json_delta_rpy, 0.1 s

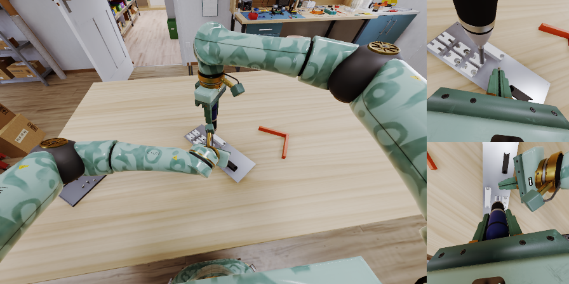R 562 -50 180, 1 0 -100, -83 55 -1, 33. L 517 -71 38, 62 -34 -71, -47 -88 0, 2. Base. Camera 179 -9 520, 62 -8 -78, -12 -99 0

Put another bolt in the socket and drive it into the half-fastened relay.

{"right": {"position": {"x": 0.1, "y": 0.0, "z": -1.0}, "grip": 0.21}, "left": {"position": {"x": 0.4, "y": 0.0, "z": -3.0}, "grip": 0.00}}
